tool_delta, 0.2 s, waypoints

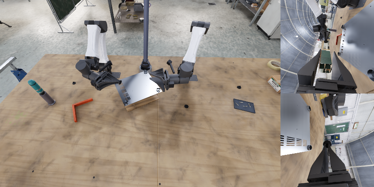R -148 527 515, 87 11 -47, 11 -99 -2, 7. L 45 520 544, -100 7 -1, 7 100 -4, 38. Camera 719, -3 78 62, 100 4 0

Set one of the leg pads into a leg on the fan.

R520508516495514501495 L492495501505500497500
